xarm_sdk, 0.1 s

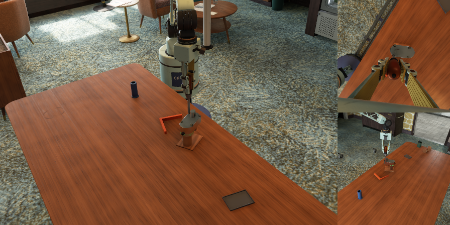R 853 19 294, 1 -1 -100, 85 -53 1, 36. Base. Camera 2319 -60 1161, -82 -2 -57, 2 100 -6
arm.set_servo_cartesian([852.5, 18.9, 294.2, 179.3, -0.1, 58.2])
arm.set_gripper_position(172)
base.move(0.0, 0.0, 0.0)

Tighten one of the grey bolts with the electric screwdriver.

arm.set_servo_cartesian([852.8, 18.8, 290.2, 179.3, 0.0, 58.2])
arm.set_gripper_position(0)
